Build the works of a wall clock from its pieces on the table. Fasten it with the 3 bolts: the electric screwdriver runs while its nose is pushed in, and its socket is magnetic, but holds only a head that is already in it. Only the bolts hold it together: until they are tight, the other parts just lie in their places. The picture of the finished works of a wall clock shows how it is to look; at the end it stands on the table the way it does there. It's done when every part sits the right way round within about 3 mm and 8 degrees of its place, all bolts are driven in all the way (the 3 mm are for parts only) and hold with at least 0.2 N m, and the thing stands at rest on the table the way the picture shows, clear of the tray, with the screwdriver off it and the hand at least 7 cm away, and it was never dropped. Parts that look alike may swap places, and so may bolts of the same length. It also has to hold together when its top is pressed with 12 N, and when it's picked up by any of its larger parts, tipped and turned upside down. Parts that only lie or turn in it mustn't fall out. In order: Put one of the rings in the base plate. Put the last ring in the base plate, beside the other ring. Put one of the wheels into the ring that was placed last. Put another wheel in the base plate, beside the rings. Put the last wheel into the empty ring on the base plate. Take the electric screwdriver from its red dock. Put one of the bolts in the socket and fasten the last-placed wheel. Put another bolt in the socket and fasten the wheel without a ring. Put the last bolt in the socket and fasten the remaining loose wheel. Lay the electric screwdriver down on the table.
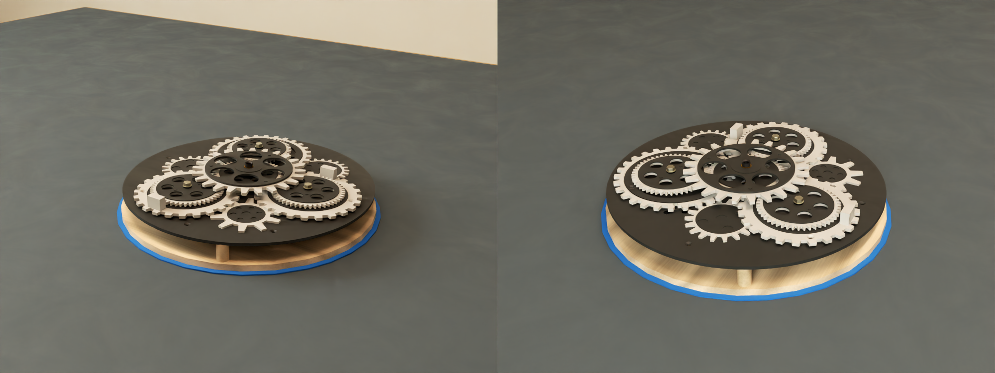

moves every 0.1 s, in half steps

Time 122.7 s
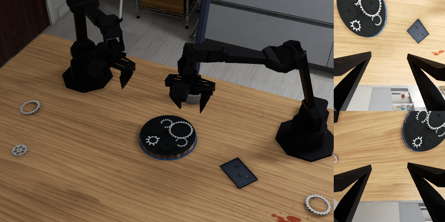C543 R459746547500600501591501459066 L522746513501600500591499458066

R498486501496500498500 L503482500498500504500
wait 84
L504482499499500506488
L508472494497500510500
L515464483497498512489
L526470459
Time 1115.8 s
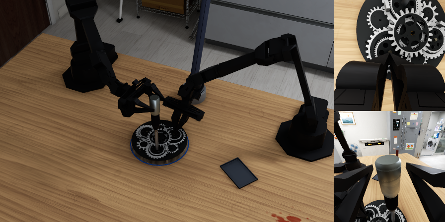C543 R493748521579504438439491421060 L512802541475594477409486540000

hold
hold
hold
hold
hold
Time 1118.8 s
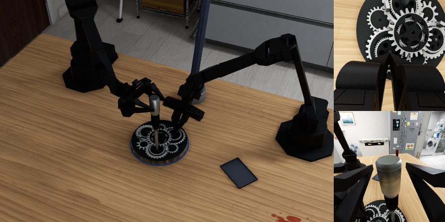C543 R493748521579504438439491421060 L512802541475594477409486540000

hold
hold
hold
hold
hold
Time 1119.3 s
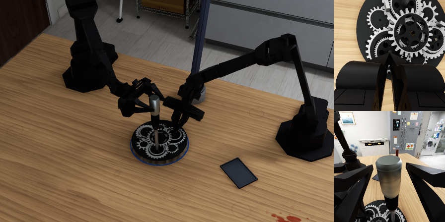C543 R493748521579504438439491421060 L512802541475594477409486540000

hold
hold
hold
hold
hold
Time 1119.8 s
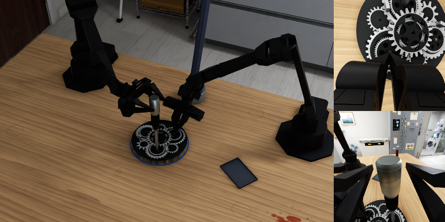C543 R493748521579504438439491421060 L512802541475594477409486540000

hold
hold
hold
hold
hold
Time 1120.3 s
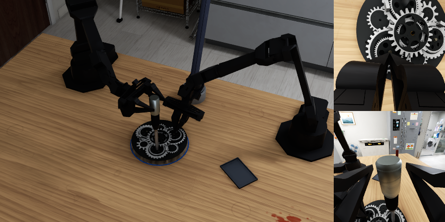C543 R493748521579504438439491421060 L512802541475594477409486540000

hold
hold
hold
hold
hold
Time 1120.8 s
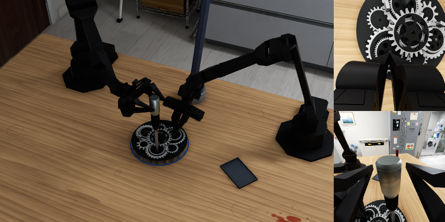C543 R493748521579504438439491421060 L512802541475594477409486540000

hold
hold
hold
hold
hold
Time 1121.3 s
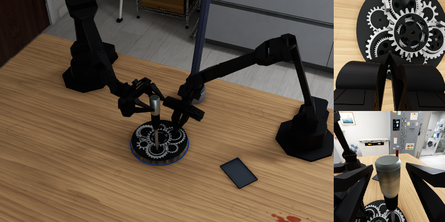C543 R493748521579504438439491421060 L512802541475594477409486540000

hold
hold
hold
hold
hold
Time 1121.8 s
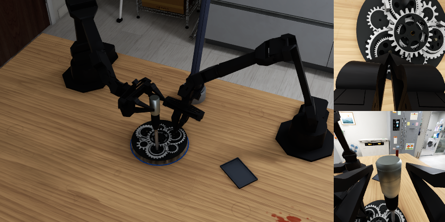C543 R493748521579504438439491421060 L512802541475594477409486540000

hold
hold
hold
hold
hold
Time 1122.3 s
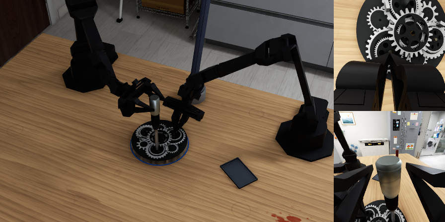C543 R493748521579504438439491421060 L512802541475594477409486540000

hold
hold
hold
hold
hold
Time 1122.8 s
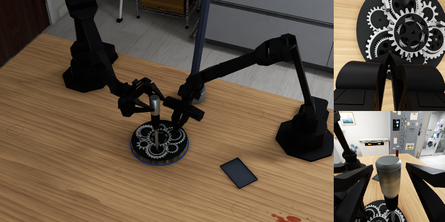C543 R493748521579504438439491421060 L512802541475594477409486540000

hold
hold
hold
hold
hold
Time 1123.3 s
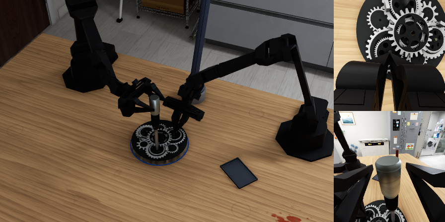C543 R493748521579504438439491421060 L512802541475594477409486540000

hold
hold
hold
hold
hold
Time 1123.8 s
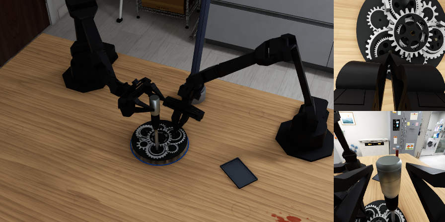C543 R493748521579504438439491421060 L512802541475594477409486540000

hold
hold
hold
hold
hold
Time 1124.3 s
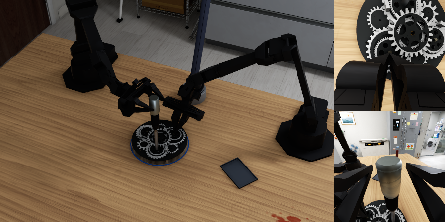C543 R493748521579504438439491421060 L512802541475594477409486540000

hold
hold
hold
hold
hold
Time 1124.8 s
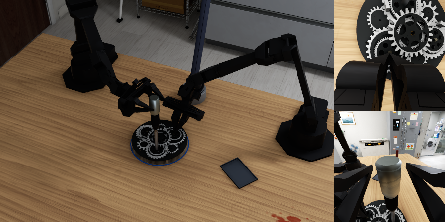C543 R493748521579504438439491421060 L512802541475594477409486540000

hold
hold
hold
hold
hold
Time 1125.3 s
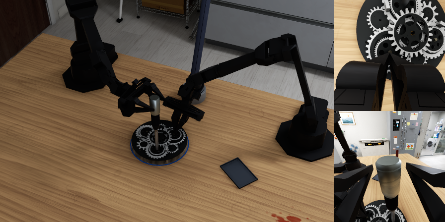C543 R493748521579504438439491421060 L512802541475594477409486540000

hold
hold
hold
hold
hold
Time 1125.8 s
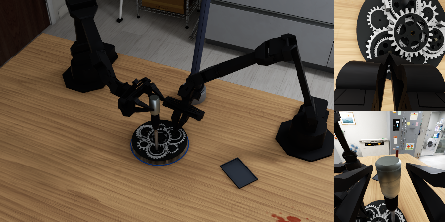C543 R493748521579504438439491421060 L512802541475594477409486540000

hold
hold
hold
hold
hold
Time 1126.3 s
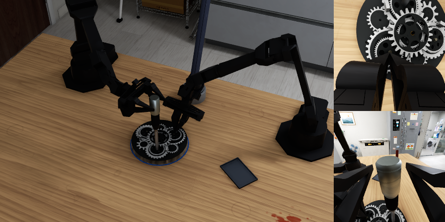C543 R493748521579504438439491421060 L512802541475594477409486540000

hold
hold
hold
hold
hold
